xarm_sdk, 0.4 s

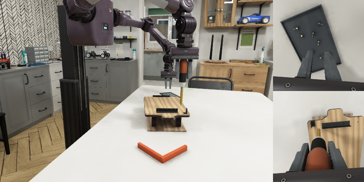R 594 -253 250, 1 -1 -100, -97 -26 0, 35. L 467 320 64, 3 -3 -100, -99 -17 -2, 20. Base. Camera 633 -1108 395, -27 93 -25, 96 28 1
right.set_servo_cartesian([594.3, -252.6, 250.4, -179.9, -0.6, -75.1])
right.set_gripper_position(267)
left.set_servo_cartesian([467.3, 320.4, 64.4, -178.8, -2.1, -80.4])
left.set_gripper_position(152)
base.move(0.0, 0.0, 0.0)

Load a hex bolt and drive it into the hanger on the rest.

right.set_servo_cartesian([594.1, -252.4, 251.5, -179.8, -0.6, -75.1])
right.set_gripper_position(3)
left.set_servo_cartesian([467.8, 324.3, 58.7, -180.1, -0.1, -81.4])
base.move(0.0, -0.1, 0.0)
